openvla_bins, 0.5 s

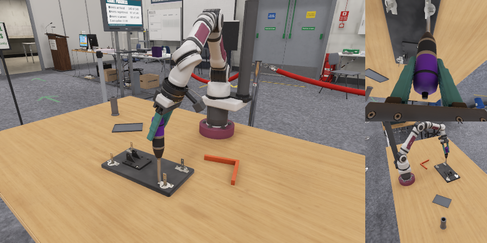R -80 35 671, -37 77 52, -49 31 -81, 36. Camera 1232, 0 -93 -38

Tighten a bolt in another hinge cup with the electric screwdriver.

126 122 123 128 128 128 83
